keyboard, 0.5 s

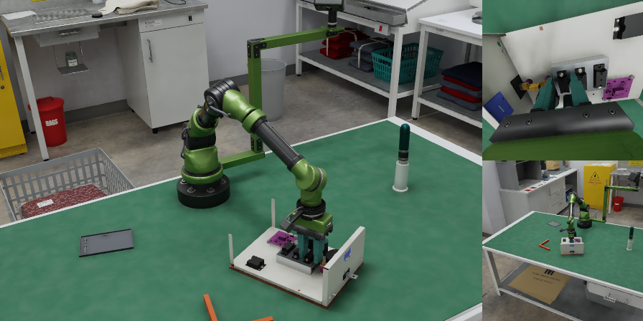R 140 847 1112, 1 100 0, -81 1 58, 31. Camera 905, -2 46 89, 100 4 0

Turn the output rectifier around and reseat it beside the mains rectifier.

> r2 w1 x10
